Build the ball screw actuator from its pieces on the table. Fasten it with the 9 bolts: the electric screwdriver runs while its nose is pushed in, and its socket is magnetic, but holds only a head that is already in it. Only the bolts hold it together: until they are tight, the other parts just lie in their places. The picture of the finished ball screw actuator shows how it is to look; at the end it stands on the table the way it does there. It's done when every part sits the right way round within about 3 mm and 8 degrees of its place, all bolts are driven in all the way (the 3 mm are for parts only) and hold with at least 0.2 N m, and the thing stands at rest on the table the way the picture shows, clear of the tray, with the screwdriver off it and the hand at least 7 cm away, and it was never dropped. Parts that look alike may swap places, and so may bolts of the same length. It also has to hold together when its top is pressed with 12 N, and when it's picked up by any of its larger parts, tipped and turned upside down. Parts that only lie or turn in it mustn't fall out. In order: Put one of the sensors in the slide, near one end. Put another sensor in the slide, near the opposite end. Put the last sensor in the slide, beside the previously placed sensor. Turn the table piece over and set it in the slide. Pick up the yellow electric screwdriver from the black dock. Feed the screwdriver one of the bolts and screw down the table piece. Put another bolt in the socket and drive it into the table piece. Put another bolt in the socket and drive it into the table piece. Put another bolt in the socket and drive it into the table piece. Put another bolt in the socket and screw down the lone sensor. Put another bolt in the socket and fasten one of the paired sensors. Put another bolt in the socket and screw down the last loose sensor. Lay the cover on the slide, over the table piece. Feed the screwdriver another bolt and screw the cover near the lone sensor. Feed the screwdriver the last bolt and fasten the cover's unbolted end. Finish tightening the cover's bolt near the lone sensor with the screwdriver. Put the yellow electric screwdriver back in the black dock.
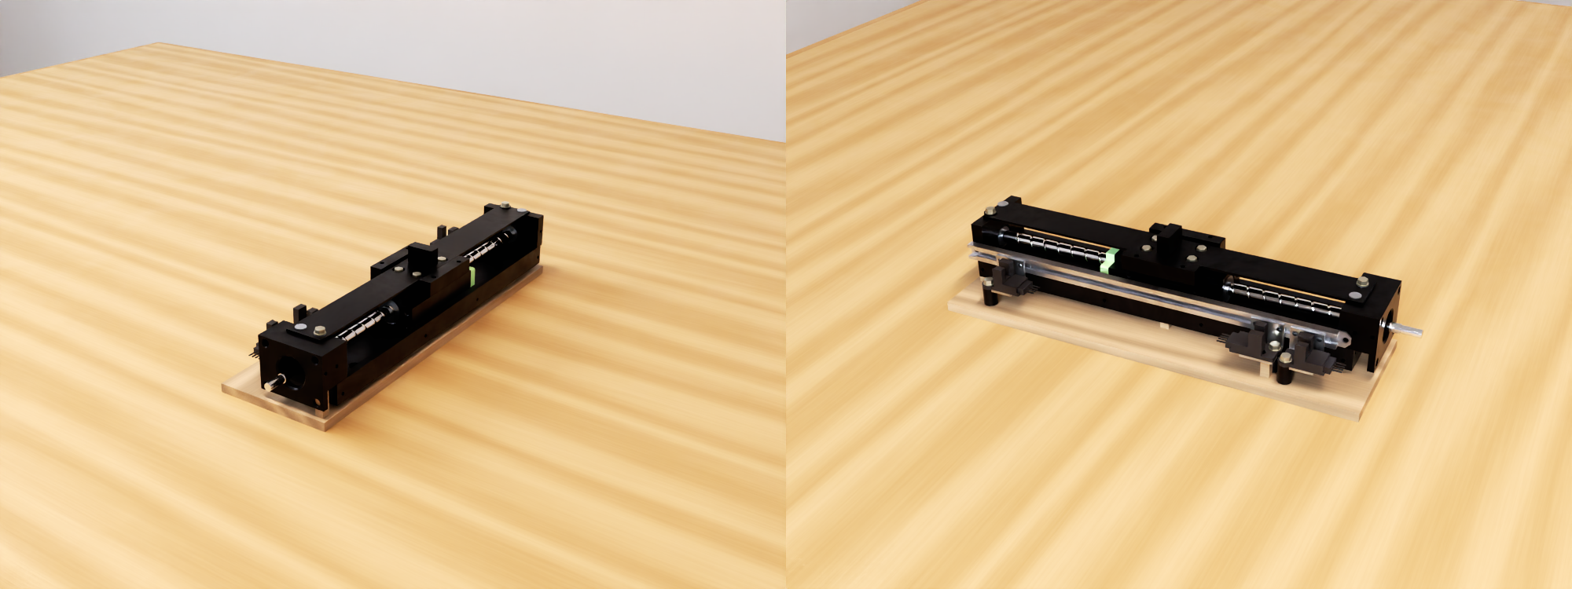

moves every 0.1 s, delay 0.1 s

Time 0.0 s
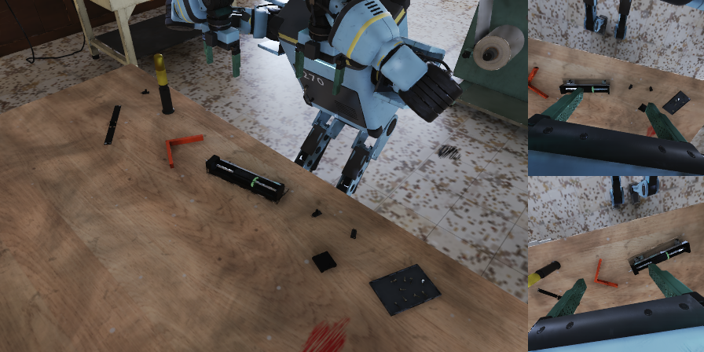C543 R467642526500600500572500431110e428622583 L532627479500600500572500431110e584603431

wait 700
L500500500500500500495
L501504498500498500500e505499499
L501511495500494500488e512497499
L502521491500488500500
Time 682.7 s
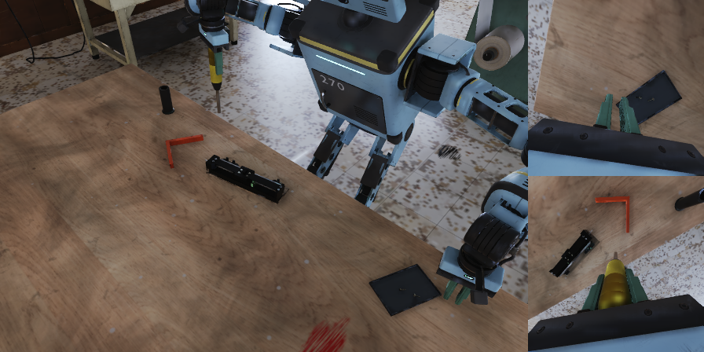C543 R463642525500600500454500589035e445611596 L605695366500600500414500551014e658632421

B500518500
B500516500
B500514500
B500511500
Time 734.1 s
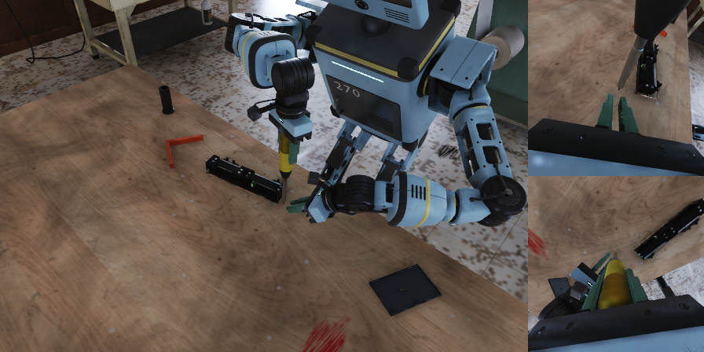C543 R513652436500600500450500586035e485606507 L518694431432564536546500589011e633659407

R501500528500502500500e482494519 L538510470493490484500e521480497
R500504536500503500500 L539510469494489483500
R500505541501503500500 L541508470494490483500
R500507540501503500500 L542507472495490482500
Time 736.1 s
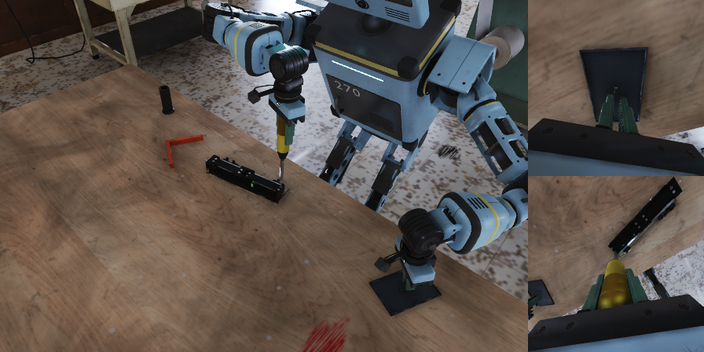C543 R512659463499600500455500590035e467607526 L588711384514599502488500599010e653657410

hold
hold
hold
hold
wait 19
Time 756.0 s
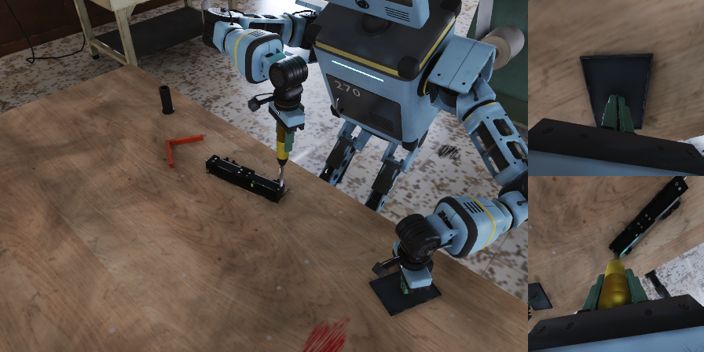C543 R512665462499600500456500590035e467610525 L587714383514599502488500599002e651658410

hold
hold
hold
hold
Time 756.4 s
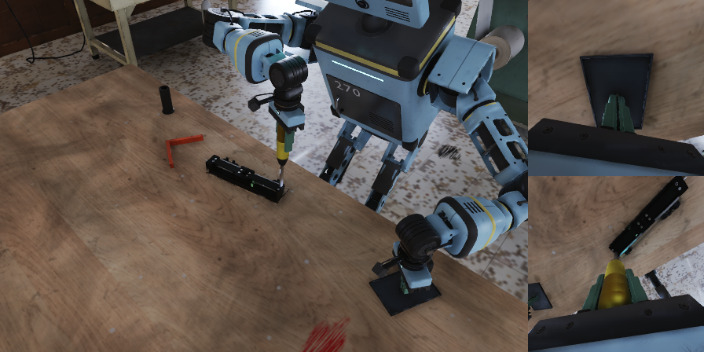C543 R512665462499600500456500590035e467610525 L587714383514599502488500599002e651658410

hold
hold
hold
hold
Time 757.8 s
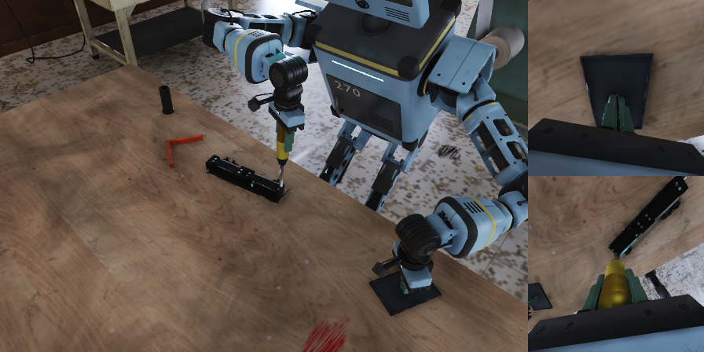C543 R512665462499600500456500590035e467610525 L587714383514599502488500599002e651658410

L487480506500511501500
L475481514500523503500
L465483521501531504500
L461483523502535505500
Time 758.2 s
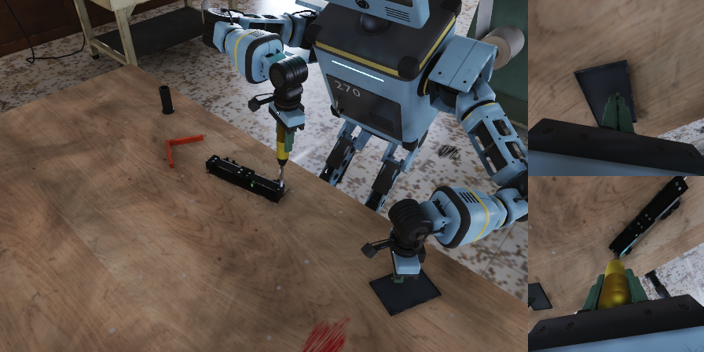C543 R512665462499600500456500590035e467610525 L579706387511599499512500599002e649657409

L458484525503536507500e477499495
L456486527505535510500
L456488529509532512500
L456491530513529514500
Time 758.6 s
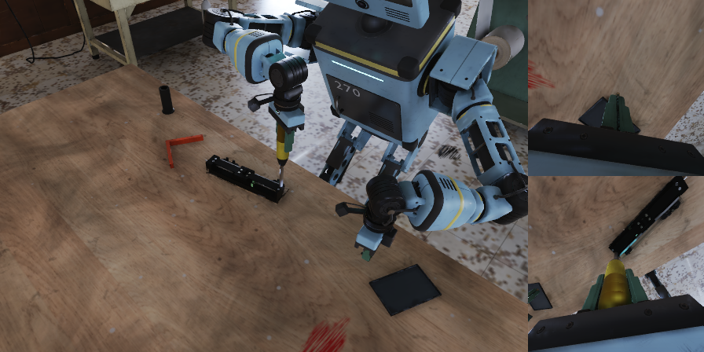C543 R512665462499600500456500590035e467610525 L561700399498600502562499579002e638657407

L456492532518527516500
L456493533522524516500
L456493534526520516500
L456494535529517515500e464514509
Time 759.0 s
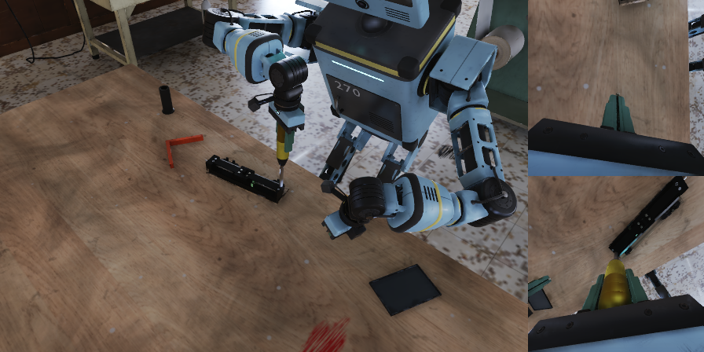C543 R512665462499600500456500590035e467610525 L541696413482592535588499548002e627662408

L457495535531513514500
L458496534533509513500
L462498530532506512500
L466498524530504510500
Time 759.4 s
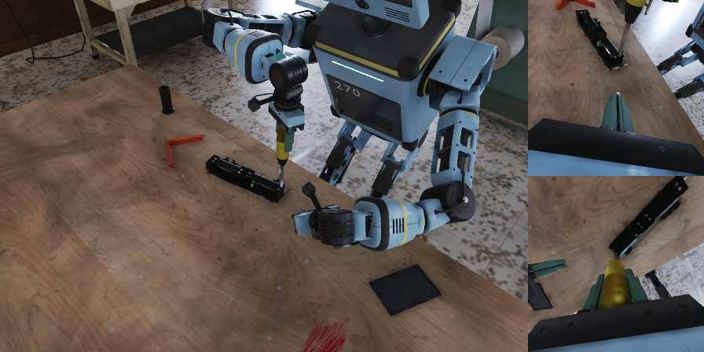C543 R512665462499600500456500590035e467610525 L522694428476559577595499531002e609669414

L474499517523502507500
L482499512515501504500
L490499506508500502500
hold
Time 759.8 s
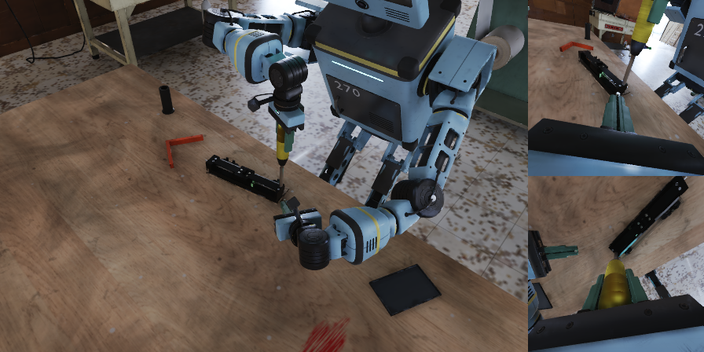C543 R512665462499600500456500590035e467610525 L512693435474530592596500527002e594673422

hold
hold
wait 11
R500500500
R500497499
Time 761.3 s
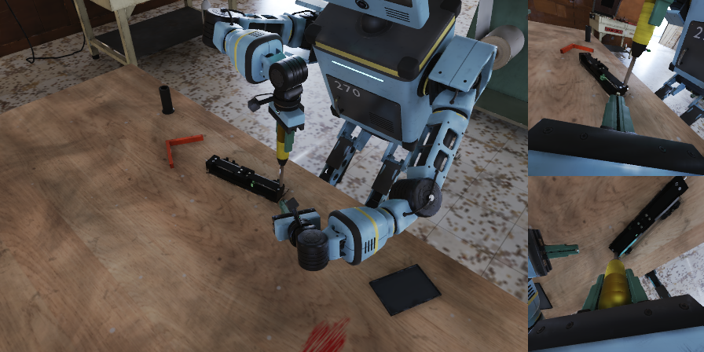C543 R512665462499600500456500590035e467610525 L512693435474530592596500527002e593673423

R500493499
R500488499
R501480496500496500500
R501476490500490500500
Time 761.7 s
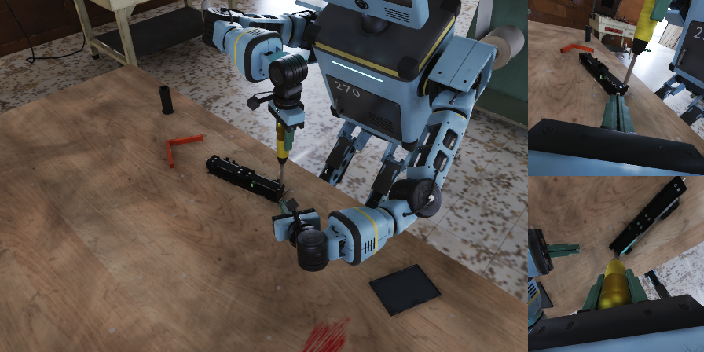C543 R512662462500600500456500590035e467609525 L512693435474530592596499527002e593673423

R501477478499481500500
R501481465500471500500
R502485460500467500500
R502486462499469500500
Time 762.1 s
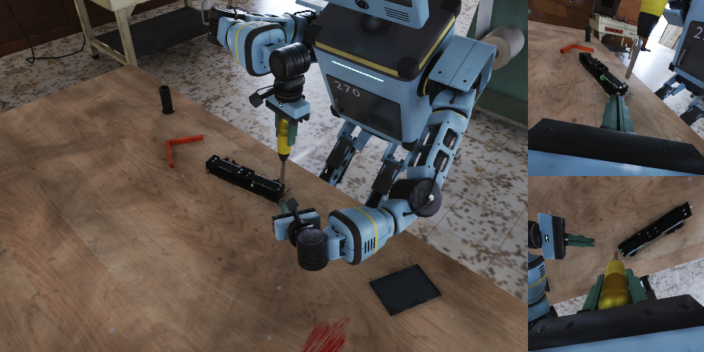C543 R512653453500600500432500574035e473607518 L512693435474530592596499527002e593673423

R502488471499475500500
R501491480499483501500 L500500501
R500494489499491501500
R500497496500497500500
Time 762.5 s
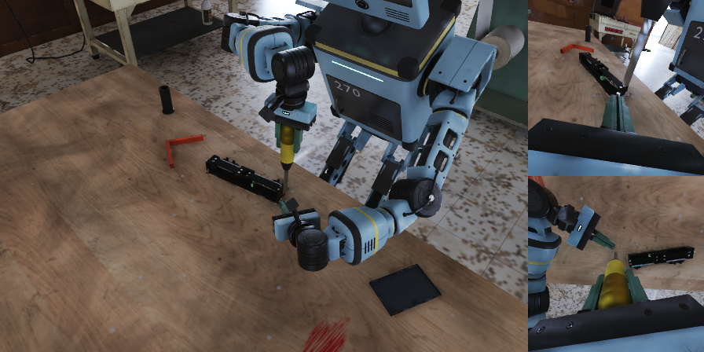C543 R513648439500600500410500543035e482607509 L512693435474530592596500527002e593673423

hold
hold
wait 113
R500499499
R498501496
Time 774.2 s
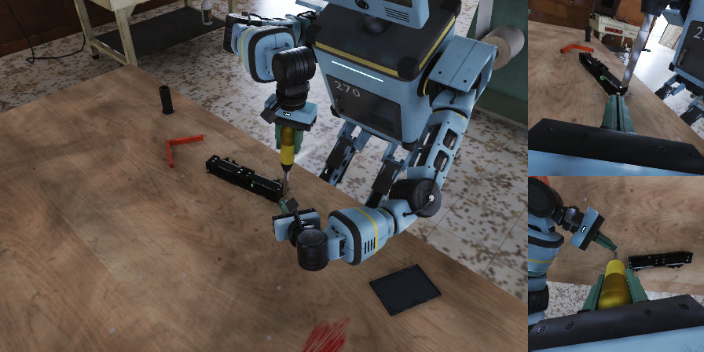C543 R513648438500600500409500541035e483607508 L512693435474530592596499527002e593673423

R497504494
R498504495
R500503498 L500499500
R500503500
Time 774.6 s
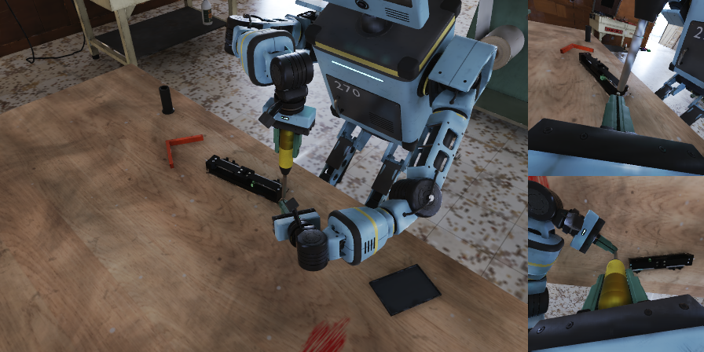C543 R512649436500600500409500541035e484608507 L512693435474530592596499527002e593673423

R499502500
hold
R500499499
hold
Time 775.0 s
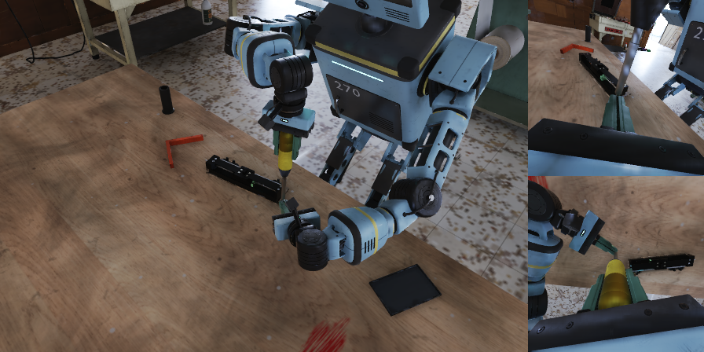C543 R512651436500600500409500541035e484608507 L512693435474530592596499527002e593673423

R501500500
hold
R501499501
hold
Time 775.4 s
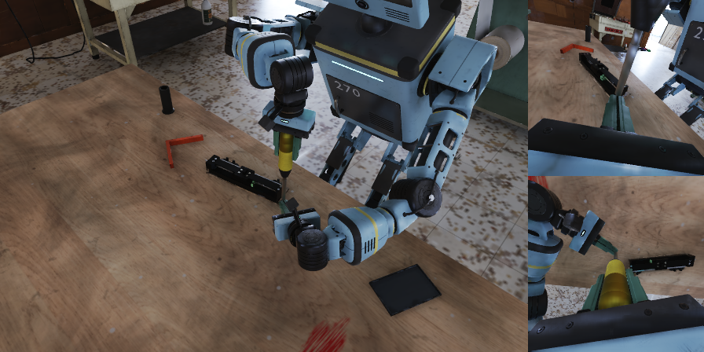C543 R512651436500600500409500541035e484608507 L512693435474530592596499527002e593673423

R500498501
hold
R499499500
hold
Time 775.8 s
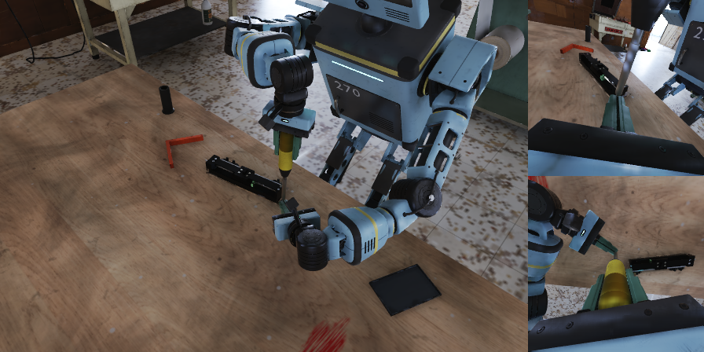C543 R512651436500600500409500541035e484608507 L512693435474530592596499527002e593673423

R500500500500501500500
R501500500500506500500
R501500500500511500500
R500500500500514500500
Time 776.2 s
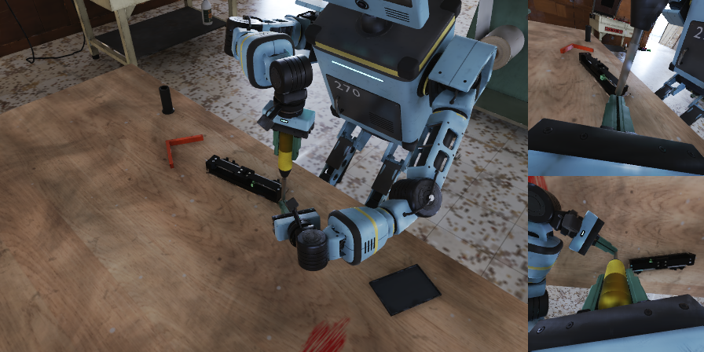C543 R512651436500600500410500544035e484608507 L512693435474530592596499527002e593673423

R500499500500512500500
R500498500500503500500
R500498500500494500500
R500499500500490500500
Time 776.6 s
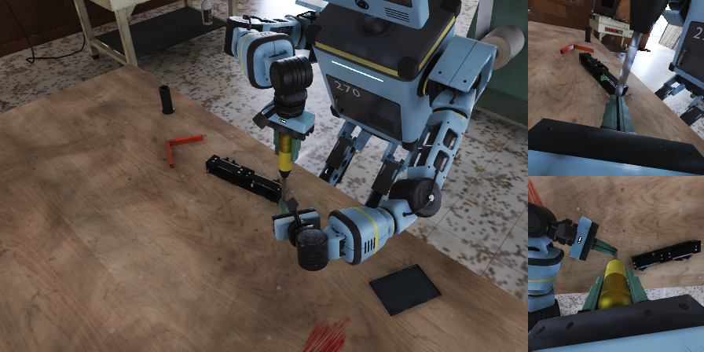C543 R512651436500600500417500556035e484608507 L512693435474530592596500527002e593673423

R500499500500491500500
R500499500500495500500
R500499500500498500500
hold
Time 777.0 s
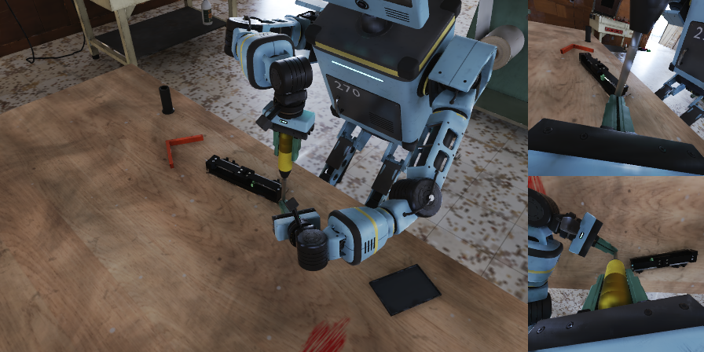C543 R512651436500600500411500546035e484609507 L512693435474530592596499528002e593673423

hold
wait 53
L500501500500500500514
L500501500500500500509
hold
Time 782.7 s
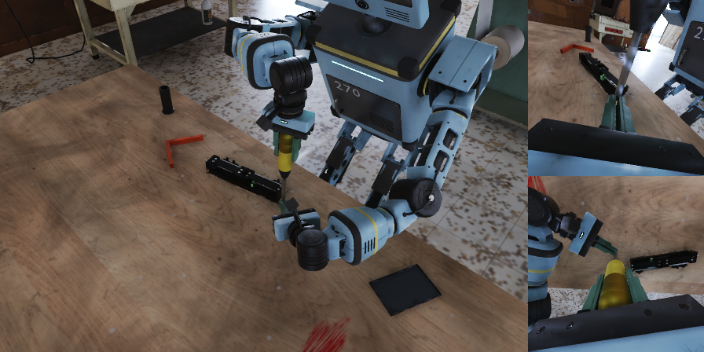C543 R512652436500600500411500546035e484609507 L512693435474530592596499528011e593673423

hold
L503500497
L507502491498500500500
R498498502 L515502487493500498500
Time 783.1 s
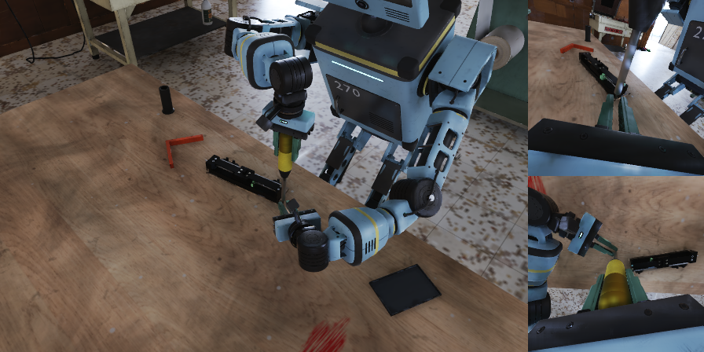C543 R512651436500600500411500546035e484609507 L513693434474530592596500527011e593673423

R493495507500502500500 L527500487486500496500
R486494515500505500500 L538499490479500494500
R478496525500508500500 L544497491475500493500
R471500531500510500500e471497531 L545497490474500492500e547485481
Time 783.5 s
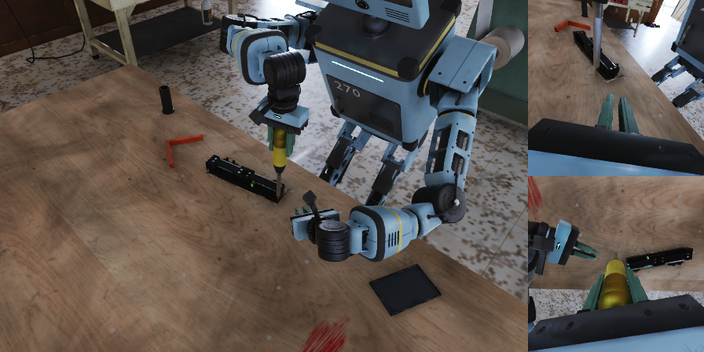C543 R508650441500600500414500550035e480608510 L526693429477554581596500528011e606673417

R467503533500511500500 L545498488474501492500
R467504534500512500500 L545498487474501492500
R467502535501512500500 L546497488474500492500
R466500535501511500500 L547494489473500492500
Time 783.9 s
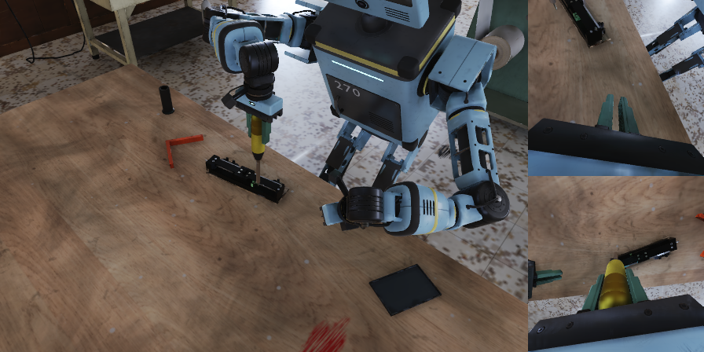C543 R493652455500600499424500565035e467608525 L546692424485583553596500528011e625666410

R466500535500511500500 L547493489473500492500
R466501535500512500500 L545494490475500492500
R466502535501512500500 L539494491478501493500e527477497
R467503535501511500500 L531494492483501494500e522476497
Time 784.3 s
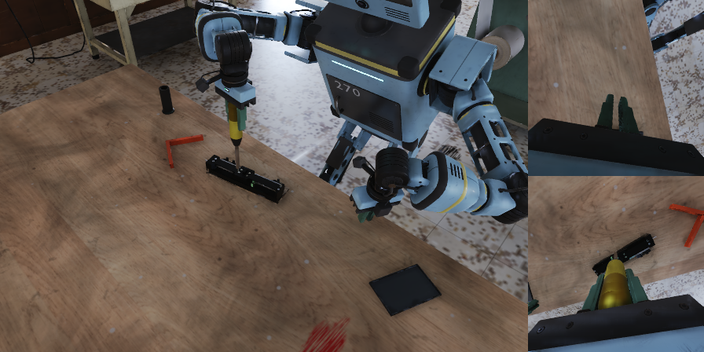C543 R478653471500600499436500577035e458610542 L566690419495599516596500528011e641658408

R467502535500511500500 L522495495488500496500
R468502533500511500500 L514497498493500498500
R471504530500510500500e495504534 L506498499
R478507524500508500500
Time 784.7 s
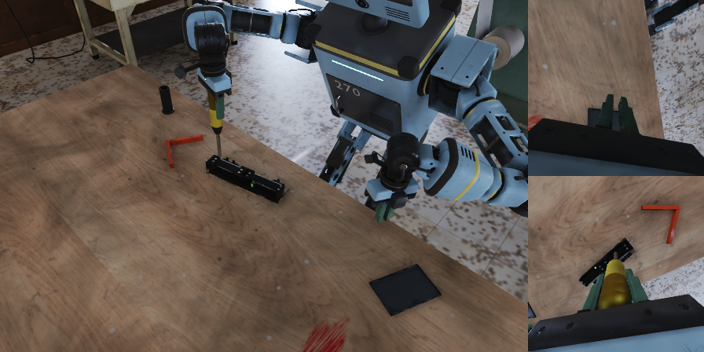C543 R464654486500600500450500587035e453613559 L574688417500600500596500528011e649650407

R488510513
R496510504500502500500
hold
hold
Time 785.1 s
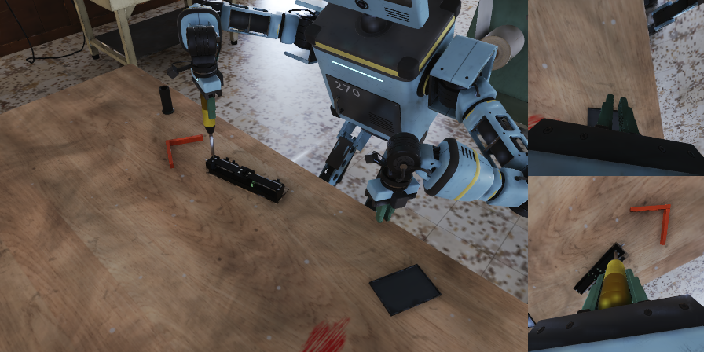C543 R459659491500600500456501590035e452615567 L574688417500600500596500528011e649651407

hold
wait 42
R500502501
R499504501
R499505500
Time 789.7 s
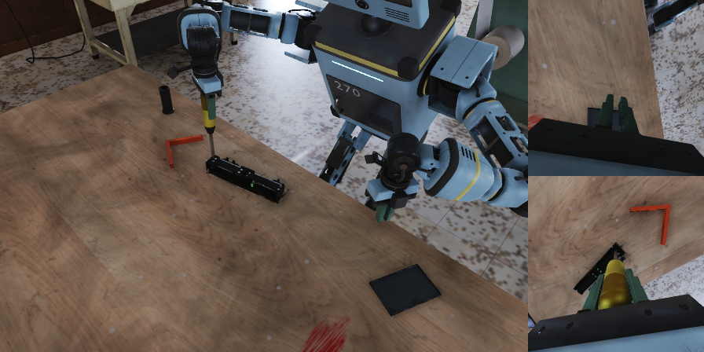C543 R459659491500600499456501590035e452615567 L574688417500600500596500528011e649651407

R500504500
R500503500
R500502500
R500502499
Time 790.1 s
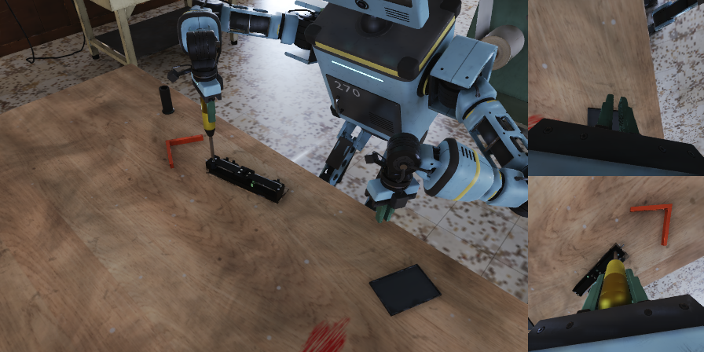C543 R458661491500600500456500590035e452617567 L574688417500600500596500528011e649651407

hold
hold
R501499500
R502498501
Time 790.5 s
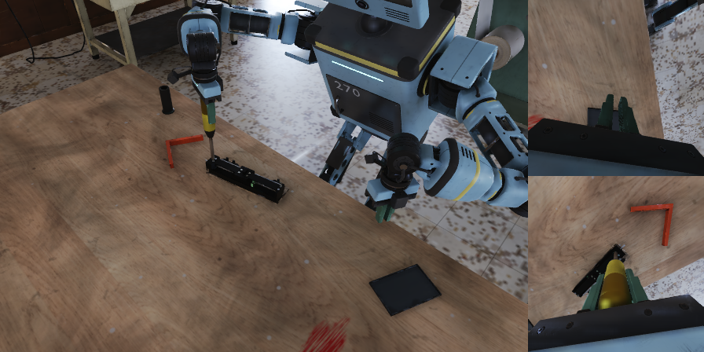C543 R458662491500600500456500590035e452617567 L574688417500600500596500528011e649651407

R501498502
R499498501
R498498500
R499499499
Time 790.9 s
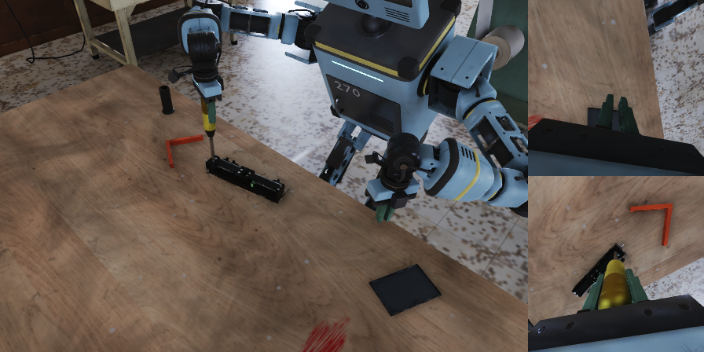C543 R458662491500600499456501590035e452617568 L574688417500600500596500528011e649651407

R500499498
R501499499
R502499500
R501499502
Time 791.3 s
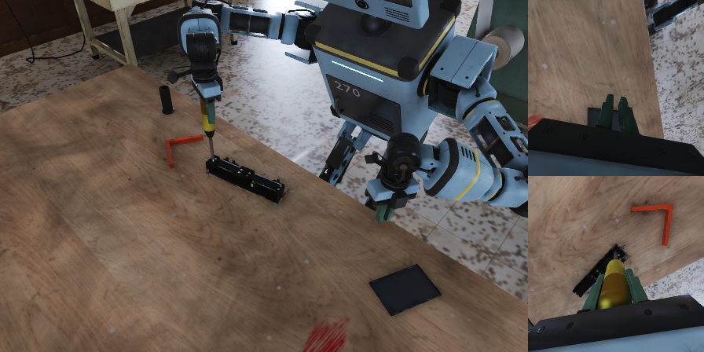C543 R458662491500600500456500590035e452617567 L574688417500600500596500528011e649651407

hold
R499498501
R498498500
R499499499
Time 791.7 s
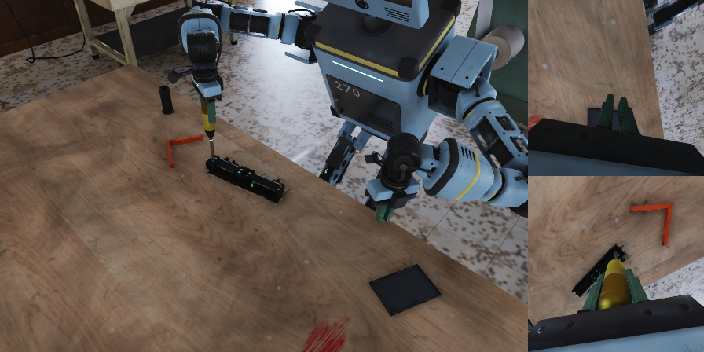C543 R458662491500600499456501590035e452617568 L574688417500600500596500528011e649651407

R502500499501500501500
R502499499
R500498500
R498499500
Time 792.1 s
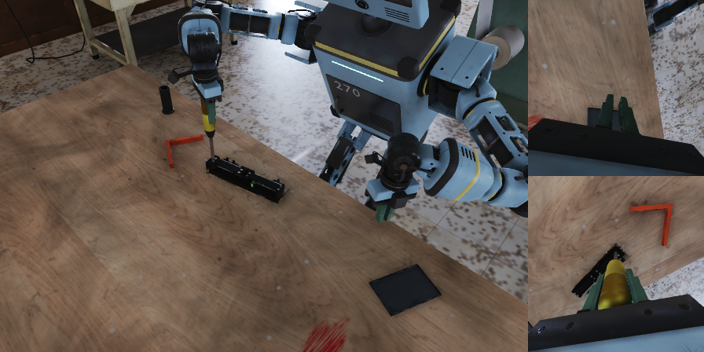C543 R459662491500600500456500590035e452617567 L574688417500600500596500528011e649651407

R498500499
R500500499
R501500500
R501500501
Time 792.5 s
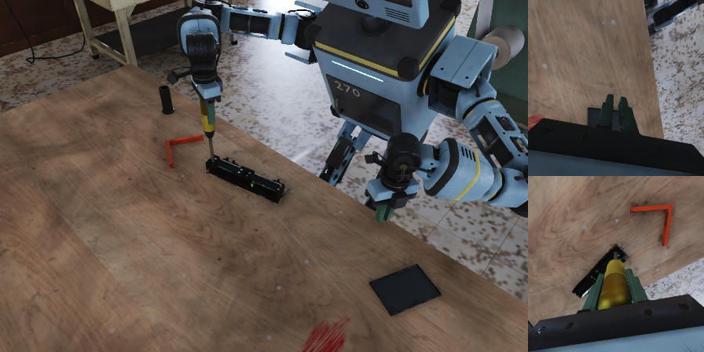C543 R458663490500600500456500590035e452617567 L574688417500600500596500528011e649651407

R500500502
R499499502
hold
R499498499
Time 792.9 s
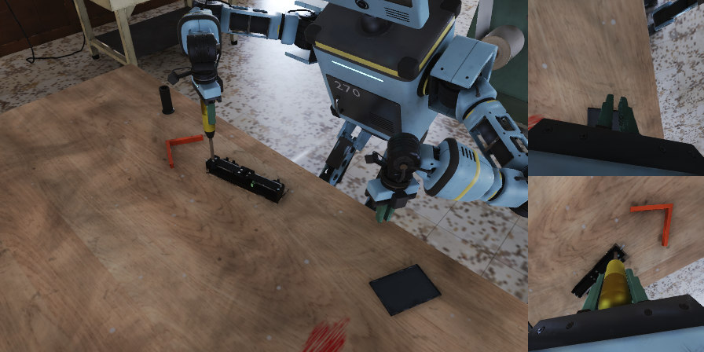C543 R458663491500600500456500590035e452617567 L574688417500600500596500528011e649651407

R500498498
R501499499
R501499501
R501499502
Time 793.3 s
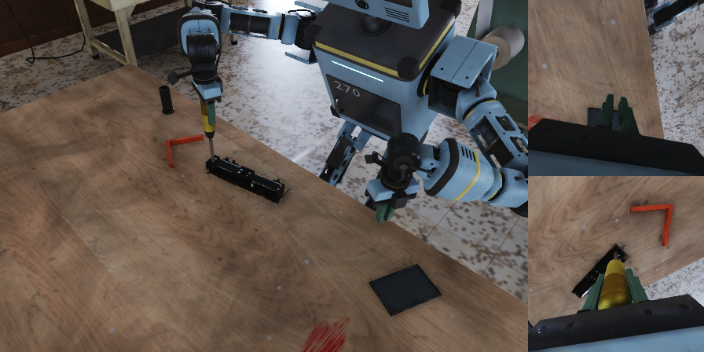C543 R458663490500600500456500590035e452617567 L574688417500600500596500528011e649651407

hold
hold
hold
R500500500
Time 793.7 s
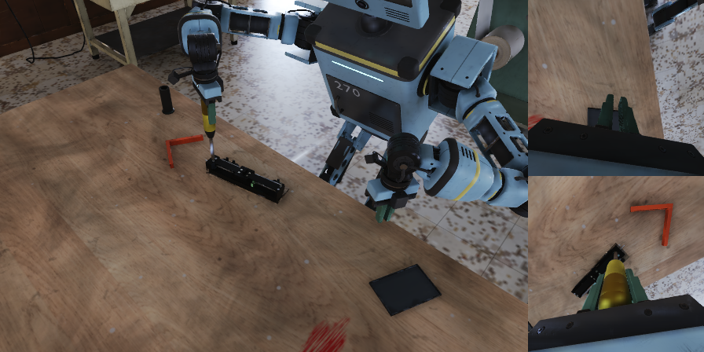C543 R459663491500600500456500590035e452617567 L574688417500600500596500528011e649651407

R500501499
R499501499
R499500499
R500500499
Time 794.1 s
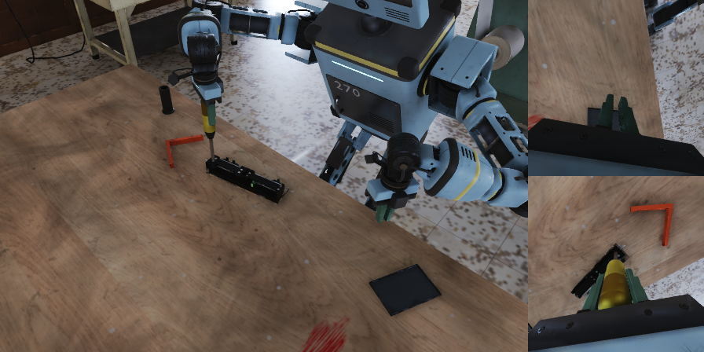C543 R458664491500600500456500590035e452618567 L574688417500600500596500528011e649651407

R501500500
R501500501
R500500502
R499500501
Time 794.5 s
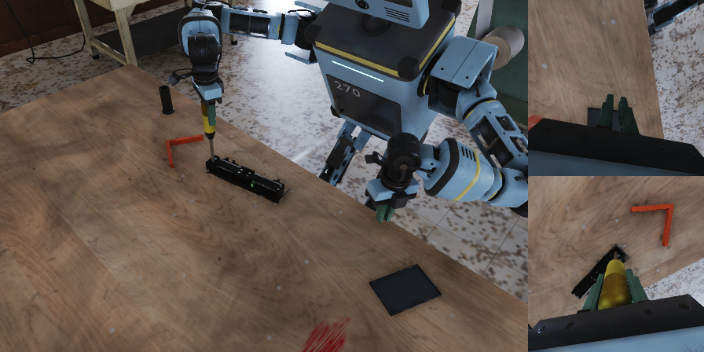C543 R458664491499600500456500590035e452618567 L575688417500600500596500528011e649651407

R499500500
R500500499
R501500500
R501501501
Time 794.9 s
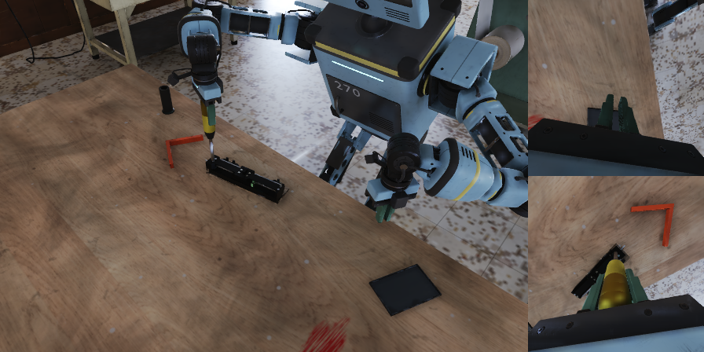C543 R458664491500600500456500590035e452618567 L575688417500600500596500528011e649651407

R500501502
hold
R500501500
hold
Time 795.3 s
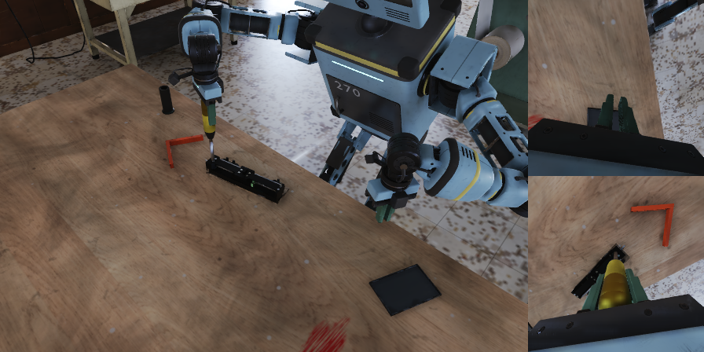C543 R458664491499600499456500590035e452618567 L575688417500600500596500528011e649651407

hold
R500502501
R499503501
hold
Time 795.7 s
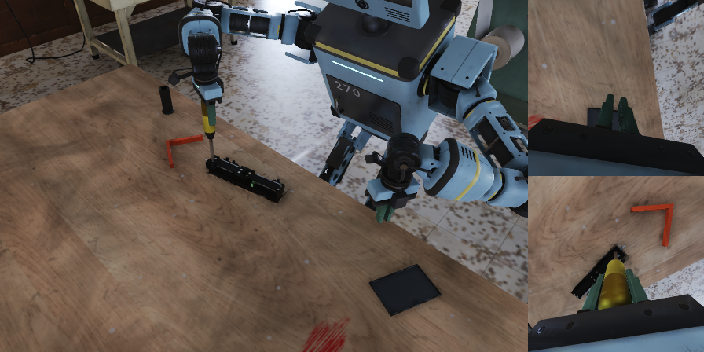C543 R459664491499600500456500590035e452618567 L575688417500600500596500528011e649651407

hold
hold
hold
hold
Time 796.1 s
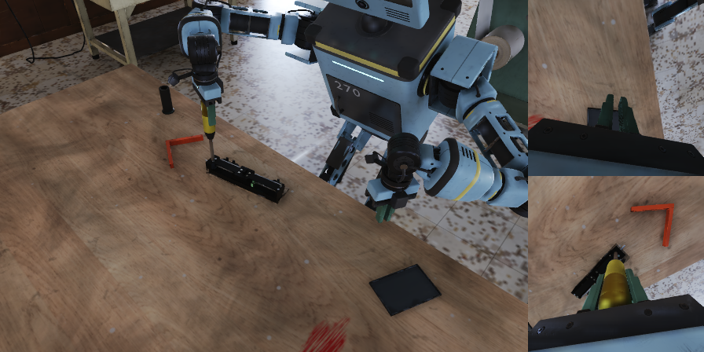C543 R458664491500600500456500590035e452618567 L575688417500600500596500528011e649651407

hold
hold
hold
hold
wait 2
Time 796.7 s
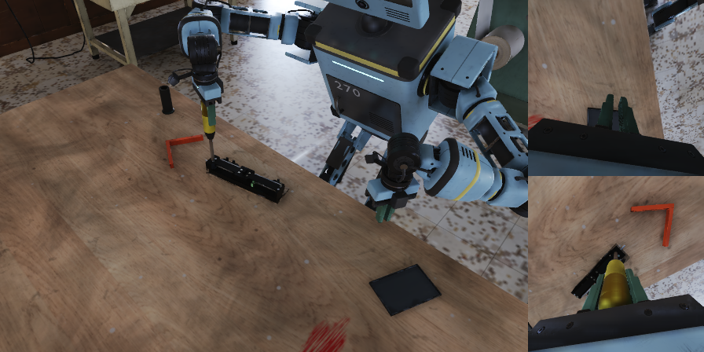C543 R458664491500600500456500590035e452618567 L575688417500600500596500528011e649651407

hold
R500500500
hold
R500499500
hold
